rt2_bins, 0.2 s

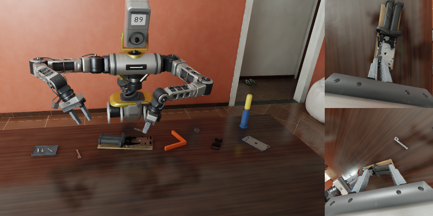R 412 -289 189, 17 47 -87, -41 -77 -49, 56. L 418 6 112, -11 -31 -94, -96 27 2, 9. Base. Camera 1597 -203 823, -87 22 -44, 22 98 5

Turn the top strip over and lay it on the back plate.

0 130 121 112 109 125 150 125 127 131 114 156 120 134 255 128 128 128
